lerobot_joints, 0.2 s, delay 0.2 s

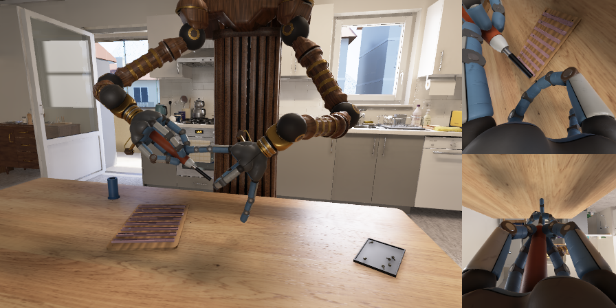R joints 62 59 -101 100 102 -52 -108, 636 -81 243, 4 79 -61, -69 46 55, 22, tips 0 -20 179, 21 1 179, 0 22 178, -21 1 178. L joints 60 36 -90 93 79 -64 25, 636 31 156, 6 -77 -64, -100 -5 -4, 0, tips 0 7 162, 133 0 168, 0 -8 162, -132 0 168. Torso joints 496. Base. Camera 1362 241 408, -96 -21 -20, -22 98 1
{"right_j1.pos": 61.7, "right_j2.pos": 58.5, "right_j3.pos": -101.5, "right_j4.pos": 99.6, "right_j5.pos": 101.5, "right_j6.pos": -52.1, "right_j7.pos": -108.0, "right_grip.pos": 11, "right_thumb_x.pos": 0.0, "right_thumb_y.pos": -20.2, "right_thumb_z.pos": 178.7, "right_index_x.pos": 20.7, "right_index_y.pos": 0.6, "right_index_z.pos": 178.6, "right_middle_x.pos": -0.3, "right_middle_y.pos": 21.6, "right_middle_z.pos": 177.7, "right_ring_x.pos": -21.1, "right_ring_y.pos": 0.6, "right_ring_z.pos": 177.8, "left_j1.pos": 59.5, "left_j2.pos": 36.5, "left_j3.pos": -90.3, "left_j4.pos": 93.3, "left_j5.pos": 79.2, "left_j6.pos": -63.9, "left_j7.pos": 24.9, "left_grip.pos": 0, "left_thumb_x.pos": 0.0, "left_thumb_y.pos": 7.3, "left_thumb_z.pos": 162.2, "left_index_x.pos": 132.8, "left_index_y.pos": -0.2, "left_index_z.pos": 168.2, "left_middle_x.pos": -0.3, "left_middle_y.pos": -7.8, "left_middle_z.pos": 162.2, "left_ring_x.pos": -132.2, "left_ring_y.pos": 0.0, "left_ring_z.pos": 168.2, "t1.pos": 496.0, "forward.pos": 0.0, "left.pos": 0.0, "turn_left.pos": 0.0}

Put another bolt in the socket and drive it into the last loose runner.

{"right_j1.pos": 61.8, "right_j2.pos": 58.6, "right_j3.pos": -101.5, "right_j4.pos": 99.7, "right_j5.pos": 101.5, "right_j6.pos": -52.1, "right_j7.pos": -107.9, "right_grip.pos": 4, "right_thumb_x.pos": 0.0, "right_thumb_y.pos": 10.1, "right_thumb_z.pos": 158.0, "right_index_x.pos": -20.9, "right_index_y.pos": 0.1, "right_index_z.pos": 147.1, "right_middle_x.pos": -0.2, "right_middle_y.pos": -17.8, "right_middle_z.pos": 148.5, "right_ring_x.pos": 17.9, "right_ring_y.pos": 0.0, "right_ring_z.pos": 148.8, "left_j1.pos": 58.8, "left_j2.pos": 36.5, "left_j3.pos": -90.0, "left_j4.pos": 94.4, "left_j5.pos": 78.6, "left_j6.pos": -63.9, "left_j7.pos": 26.5, "left_grip.pos": 0, "left_thumb_x.pos": 0.0, "left_thumb_y.pos": 6.9, "left_thumb_z.pos": 162.1, "left_index_x.pos": 139.1, "left_index_y.pos": -0.2, "left_index_z.pos": 163.4, "left_middle_x.pos": 0.3, "left_middle_y.pos": -7.8, "left_middle_z.pos": 162.3, "left_ring_x.pos": -139.3, "left_ring_y.pos": 0.0, "left_ring_z.pos": 163.3, "t1.pos": 496.1, "forward.pos": -0.1, "left.pos": 0.1, "turn_left.pos": 0.0}
